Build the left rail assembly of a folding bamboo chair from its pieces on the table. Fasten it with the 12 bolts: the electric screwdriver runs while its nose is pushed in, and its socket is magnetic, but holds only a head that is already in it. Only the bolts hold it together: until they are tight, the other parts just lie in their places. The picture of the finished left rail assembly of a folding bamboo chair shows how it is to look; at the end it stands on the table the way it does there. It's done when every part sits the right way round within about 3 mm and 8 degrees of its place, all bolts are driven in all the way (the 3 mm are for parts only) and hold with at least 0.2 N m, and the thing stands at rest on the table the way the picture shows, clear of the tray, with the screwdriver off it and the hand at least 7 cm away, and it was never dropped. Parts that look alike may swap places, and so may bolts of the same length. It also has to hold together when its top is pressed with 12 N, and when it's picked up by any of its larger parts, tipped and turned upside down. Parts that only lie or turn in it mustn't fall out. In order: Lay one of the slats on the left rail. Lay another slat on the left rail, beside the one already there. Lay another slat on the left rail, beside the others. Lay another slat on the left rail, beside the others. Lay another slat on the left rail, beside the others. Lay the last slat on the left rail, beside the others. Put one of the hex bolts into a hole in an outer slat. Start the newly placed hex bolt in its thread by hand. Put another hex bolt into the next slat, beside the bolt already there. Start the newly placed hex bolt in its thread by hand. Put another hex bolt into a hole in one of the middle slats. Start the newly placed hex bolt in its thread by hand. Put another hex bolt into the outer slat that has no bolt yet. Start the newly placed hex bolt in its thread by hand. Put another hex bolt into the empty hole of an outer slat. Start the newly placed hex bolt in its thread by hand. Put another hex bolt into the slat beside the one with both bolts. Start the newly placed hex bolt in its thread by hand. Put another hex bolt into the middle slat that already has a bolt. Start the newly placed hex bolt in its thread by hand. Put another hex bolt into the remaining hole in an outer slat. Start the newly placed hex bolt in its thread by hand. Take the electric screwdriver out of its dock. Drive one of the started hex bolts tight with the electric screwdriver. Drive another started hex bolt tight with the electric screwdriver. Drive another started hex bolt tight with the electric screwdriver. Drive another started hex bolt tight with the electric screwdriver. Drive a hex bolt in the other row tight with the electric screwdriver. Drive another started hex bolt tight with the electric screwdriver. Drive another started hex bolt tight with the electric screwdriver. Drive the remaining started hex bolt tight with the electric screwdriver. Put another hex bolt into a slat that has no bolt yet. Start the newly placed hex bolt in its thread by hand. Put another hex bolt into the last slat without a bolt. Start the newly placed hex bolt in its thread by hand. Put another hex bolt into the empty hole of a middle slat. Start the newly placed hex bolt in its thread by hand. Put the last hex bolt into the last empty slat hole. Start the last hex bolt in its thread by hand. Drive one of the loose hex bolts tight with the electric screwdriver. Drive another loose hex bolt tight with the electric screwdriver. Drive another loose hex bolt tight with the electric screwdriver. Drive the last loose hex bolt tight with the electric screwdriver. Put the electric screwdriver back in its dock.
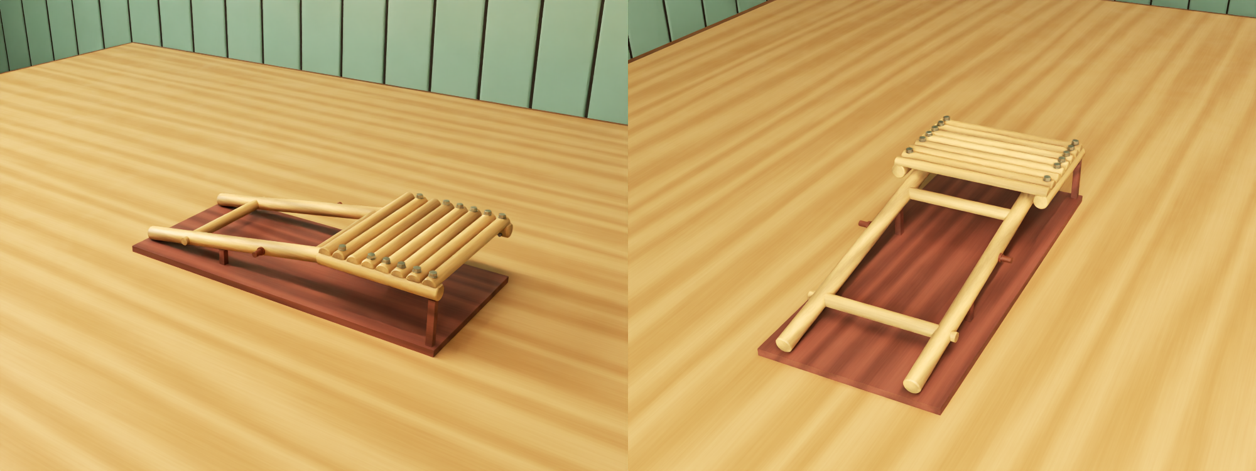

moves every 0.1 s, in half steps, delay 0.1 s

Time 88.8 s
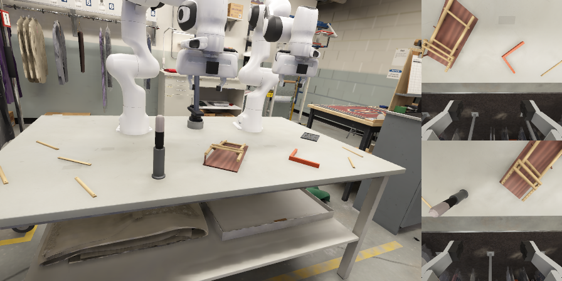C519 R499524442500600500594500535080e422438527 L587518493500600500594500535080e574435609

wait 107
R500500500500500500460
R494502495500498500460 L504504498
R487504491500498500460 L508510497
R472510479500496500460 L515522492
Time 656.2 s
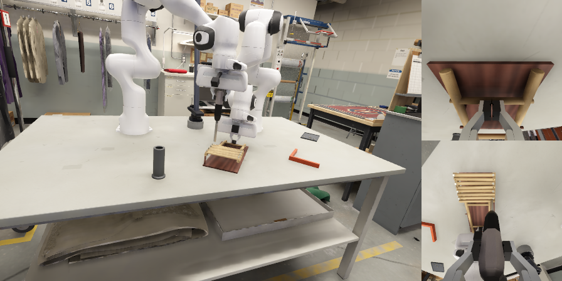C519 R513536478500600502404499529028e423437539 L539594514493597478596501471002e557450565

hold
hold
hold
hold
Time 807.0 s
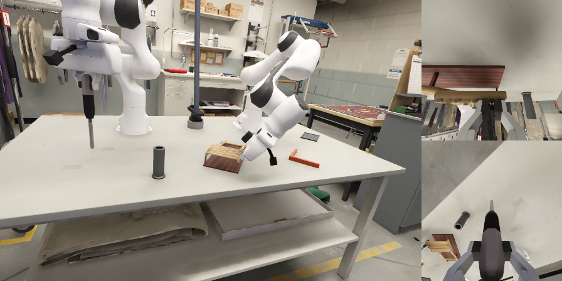C519 R418526410500600500404500529027e409438523 L538585452445582517471501404006e603481539

hold
hold
hold
hold
hold
L498500500
L498498500
L498500500
L498502500
L498504500
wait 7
L498502500500502500507
hold
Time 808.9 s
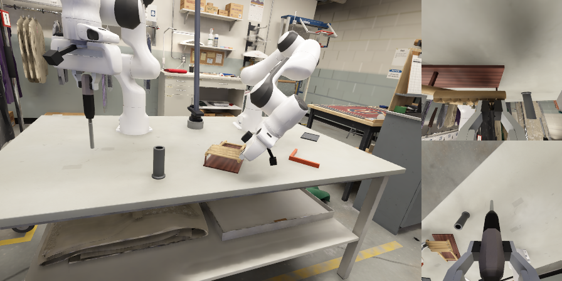C519 R418526410500600500404500529027e409438523 L538585452445582517471501404006e603481539

hold
L500502502
L500500502500500498500
L500498502499500494500
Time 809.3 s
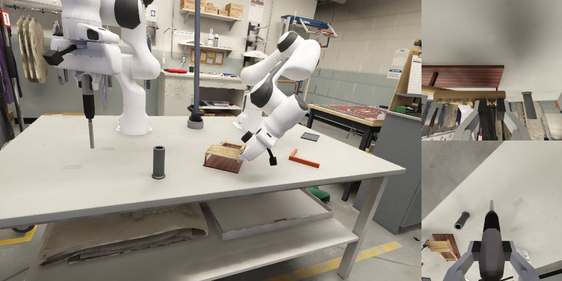C519 R418526410500600500404500529027e409438523 L538585452445582518471501404013e603482539

L498498502495500487500
L498498500492500479500
L496496500491500471500
L496494502490500465500
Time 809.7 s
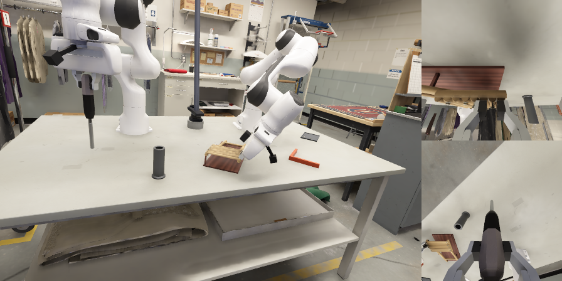C519 R418526410500600500404500529027e409438523 L538584452452586515471501404013e599478539

L496494500486500460500
L498494500486500458500
L498492500488488459500
L498494500492454463500
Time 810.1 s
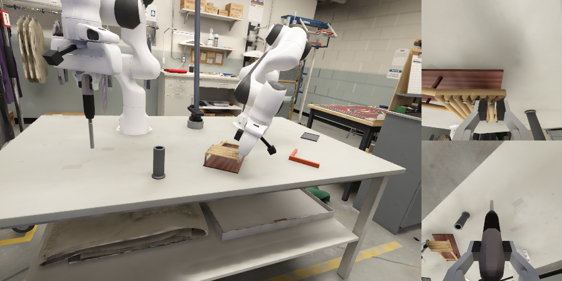C519 R418526410500600500404500529027e409438523 L537584452476597508471501404013e588471541

L498496498495426467500
L500496498499414476500
L500496498500412484500
L500498498501412492500
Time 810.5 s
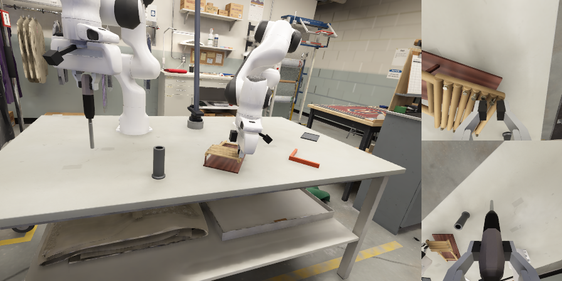C519 R418526410500600500404500529027e409438523 L537583452497600501516502401013e574466543

L500500500500414498500
L500500500500416498500
L500500500500416498500
L498500500500414500500
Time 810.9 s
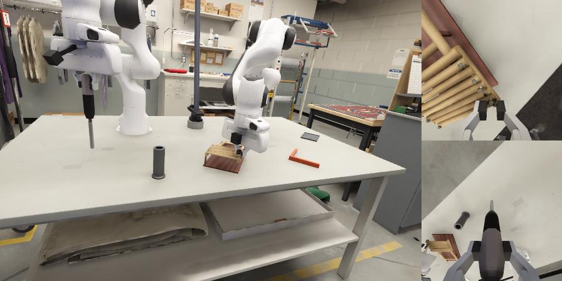C519 R418526410500600500404500529027e409438523 L537583452500600501572501431013e569465544

L502500500500414500500
L500498500500414500500
L500500500500416498500
L500500500500416498500
